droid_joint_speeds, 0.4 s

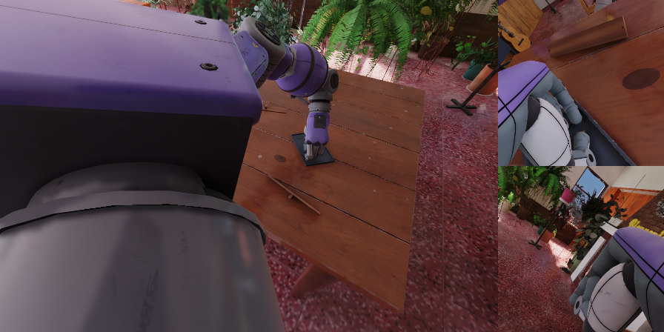R joints 45 49 -29 116 34 -30 17, 553 -150 76, 47 27 -84, 73 42 54, 0, tips 21 44 80, 17 47 124, 6 44 75, -10 40 66. L joints 109 68 -112 53 140 -89 -135, 399 467 2, -3 -8 -100, 32 95 -8, 5, tips 17 -33 106, 18 -61 108, 6 -43 74, -10 -41 66. Torso joints 358. Base. Head 78 50. Camera 123 75 473, 13 63 -77, 98 -21 0

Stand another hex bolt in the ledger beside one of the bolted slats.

[0.00, 0.00, 0.00, 0.00, 0.00, 0.00, 0.00, 1.00, 0.000, 0.000, 0.000, 0.000, 0.000, 0.000, 0.000, 0.000, 0.000, 0.000, 0.000, 0.000, -0.03, -0.01, 0.01, -0.03, 0.00, 0.00, -0.02, 0.95, 0.000, 0.000, 0.000, 0.000, 0.000, 0.000, 0.000, 0.000, 0.000, 0.000, 0.000, 0.000, 0.000, 0.000, 0.000, 0.000, 0.00, 0.00]
